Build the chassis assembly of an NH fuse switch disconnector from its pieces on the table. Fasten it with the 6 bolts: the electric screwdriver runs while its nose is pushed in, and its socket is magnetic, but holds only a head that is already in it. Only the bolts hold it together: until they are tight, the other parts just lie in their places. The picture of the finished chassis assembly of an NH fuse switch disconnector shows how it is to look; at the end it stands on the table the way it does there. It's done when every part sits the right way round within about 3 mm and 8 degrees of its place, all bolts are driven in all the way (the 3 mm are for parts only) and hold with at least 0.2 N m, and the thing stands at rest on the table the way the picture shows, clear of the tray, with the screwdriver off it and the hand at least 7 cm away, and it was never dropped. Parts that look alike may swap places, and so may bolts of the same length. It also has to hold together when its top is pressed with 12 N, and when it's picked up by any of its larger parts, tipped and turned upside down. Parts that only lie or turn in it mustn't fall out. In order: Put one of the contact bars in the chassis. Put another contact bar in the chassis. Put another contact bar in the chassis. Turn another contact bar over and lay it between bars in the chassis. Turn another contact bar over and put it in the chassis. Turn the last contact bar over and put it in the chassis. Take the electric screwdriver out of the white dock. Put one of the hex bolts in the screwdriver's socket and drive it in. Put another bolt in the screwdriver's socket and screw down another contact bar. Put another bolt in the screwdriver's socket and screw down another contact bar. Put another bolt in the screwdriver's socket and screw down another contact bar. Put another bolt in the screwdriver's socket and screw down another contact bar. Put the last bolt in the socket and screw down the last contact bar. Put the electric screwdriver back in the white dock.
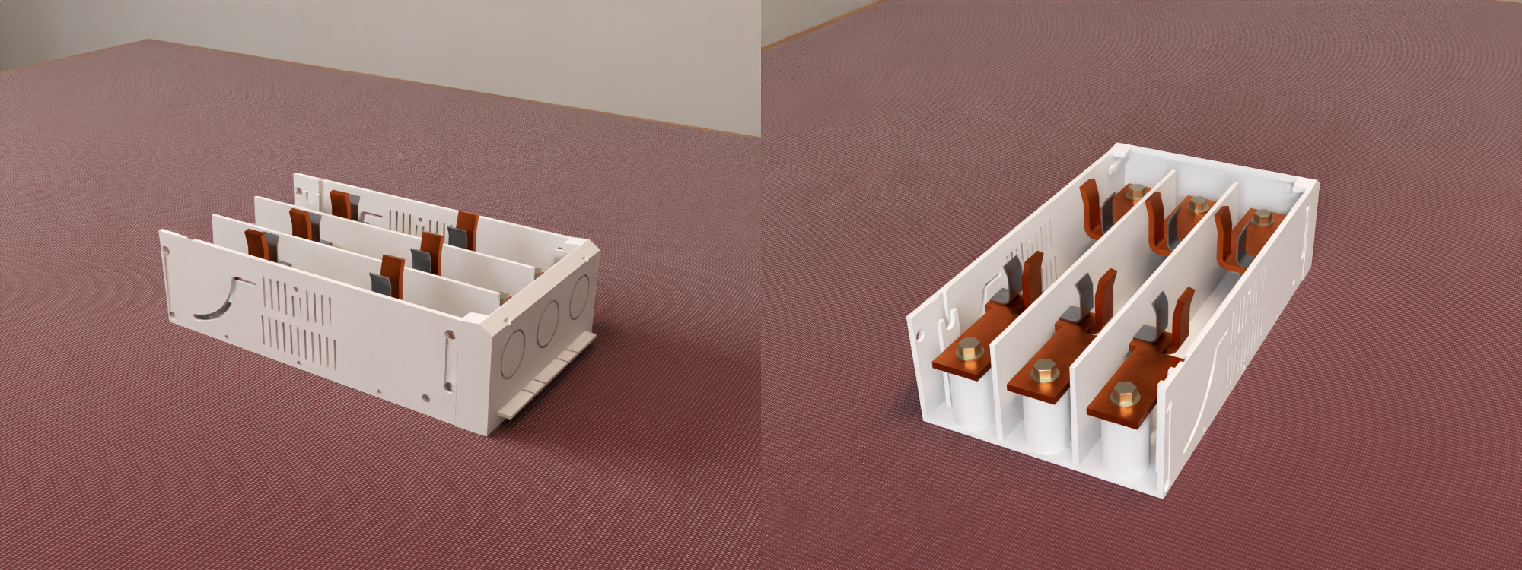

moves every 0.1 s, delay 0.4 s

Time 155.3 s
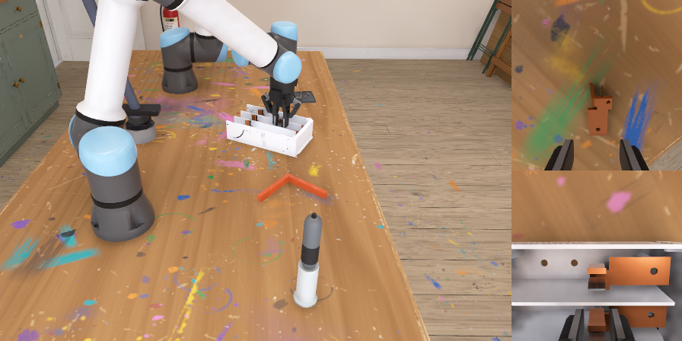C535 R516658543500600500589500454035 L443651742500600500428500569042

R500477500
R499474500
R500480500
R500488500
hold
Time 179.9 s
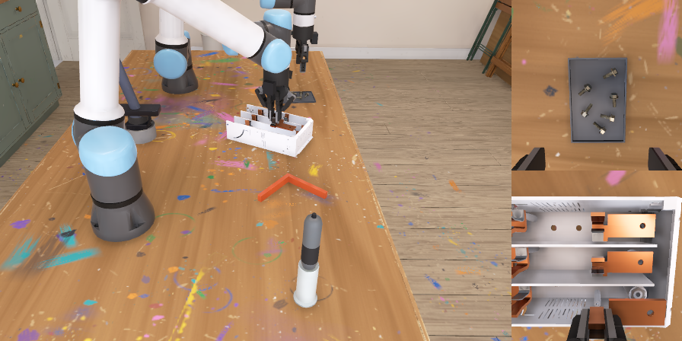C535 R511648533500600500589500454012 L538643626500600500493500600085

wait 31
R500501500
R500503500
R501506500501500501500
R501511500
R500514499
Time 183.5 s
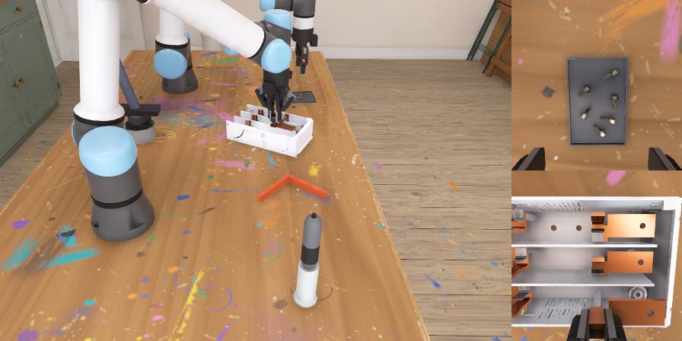C535 R511648533500600500589500454012 L538646626500600500493500600085

R499514500
R500512500
R500508500
R500504500
R500502500
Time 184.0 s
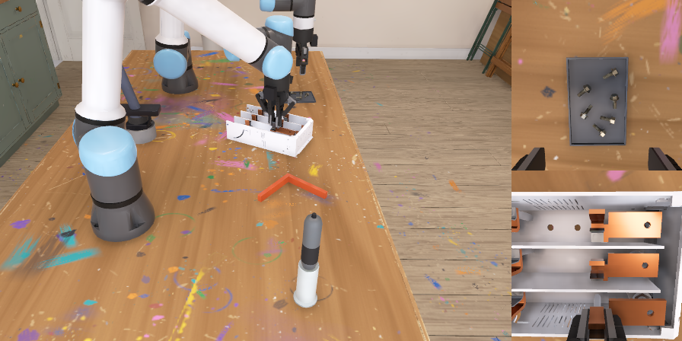C535 R511653533499600501589502454012 L538646626500600500493500600085

hold
hold
hold
hold
hold
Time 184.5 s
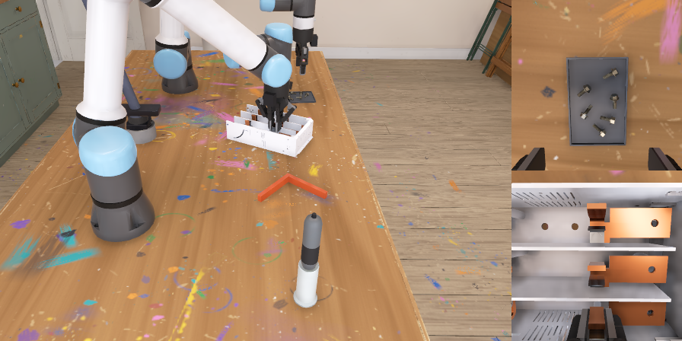C535 R511657533499600501589501454012 L538646626500600500493500600085

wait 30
R500501500
R500502500
R500502500
R500502500
hold
R500502500
hold
R500503500
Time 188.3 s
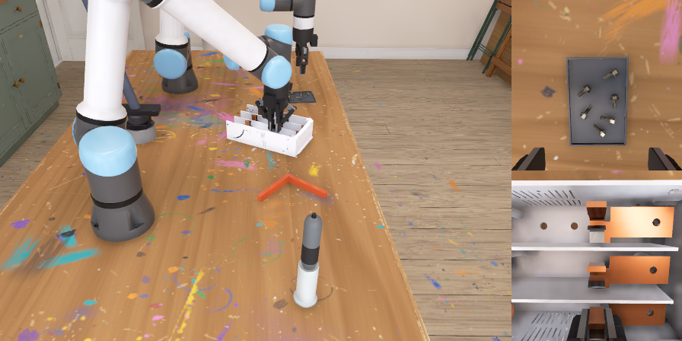C535 R511658533499600501589501454012 L538646626500600500493500600085

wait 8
R500503500501499501520
hold
hold
hold
R500497500500500500500
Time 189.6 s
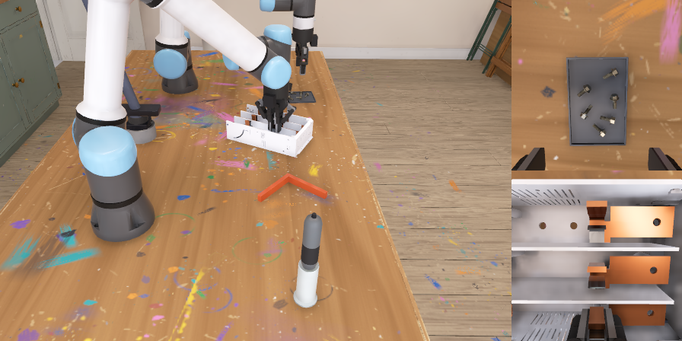C535 R511658533500600500589501454012 L538646626500600500493500600085

R500492500
R500484500
R500475500
R500474500
R500482500
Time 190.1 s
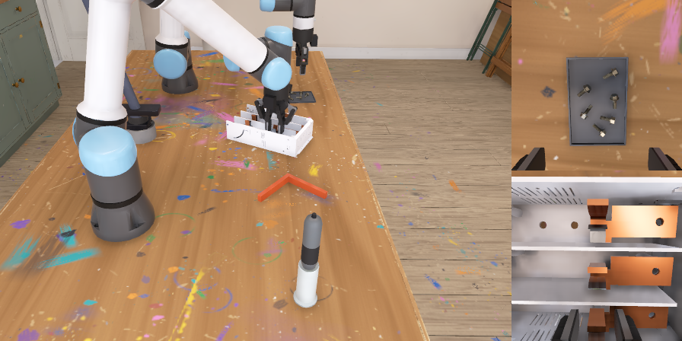C535 R511658533499600501589502455033 L538646626500600500493500600085

R500491500
R500496500
hold
hold
hold
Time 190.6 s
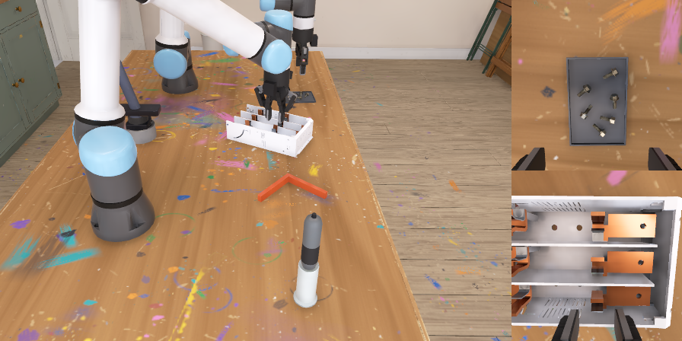C535 R511648533499600501589501455033 L538646626500600500493500600085

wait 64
L500500500500501500460
R500497499 L499501500500504500460
R501493498500501500500 L497503501500507500460
R501487492500503500500 L492506502500515500471
R501483483500505500528 L487509502500525500500
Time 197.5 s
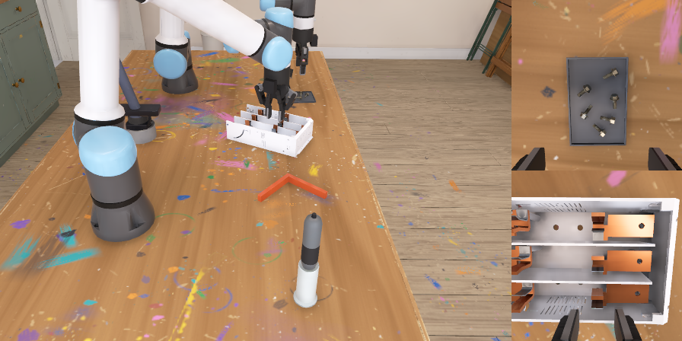C535 R511647533499600501589501455033 L538646626500600500493500600085

R502482472500509500500 L483512502500534500500
R502483462499512501500 L481514503500539500500
R503485454499515501500 L481516503500541500500
R503488449499516500500 L482517503500539500500
R503489448499516500500 L486517503500529500500
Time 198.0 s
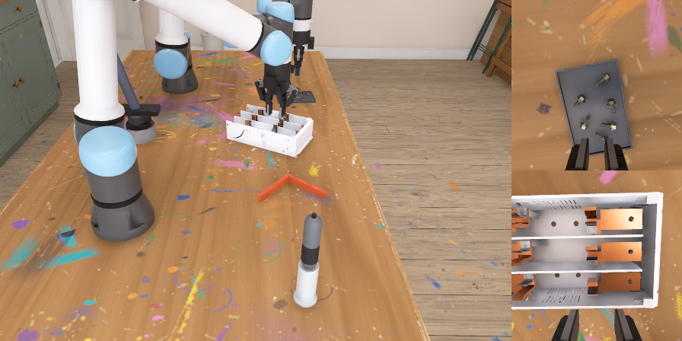C535 R511642530499600501588501452033 L535648626500600500511500599014

R504488449499516501500 L491517502500520500500
R505488448499516501500 L495514501500511500500
R504489449499516501500 L498509500500504500500
R503489449499517501500 L499504500
R503489449499517500500
